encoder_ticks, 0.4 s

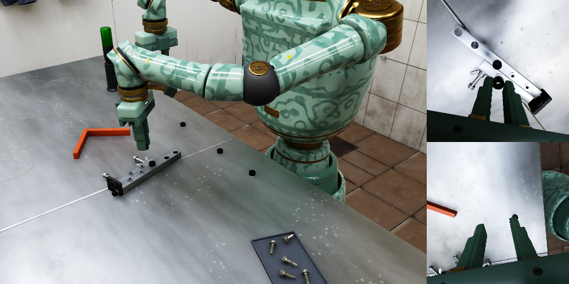R joints 136 60 -125 136 -108 90 -47, 377 -250 163, -1 0 -100, -100 0 1, 34. L joints 86 -5 -73 58 111 -125 54, 555 -37 89, -5 6 -100, 76 65 0, 16. Torso joints 238. Base. Camera 951 760 613, -52 -68 -51, -79 61 0
3601,2733,628,3592,818,3071,1513,34,3028,1988,1216,2706,3310,628,2658,16,238,0,0,2048

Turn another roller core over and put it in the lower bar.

3592,2736,635,3592,813,3075,1512,34,2985,1989,1256,2715,3213,674,2345,11,238,0,0,2048
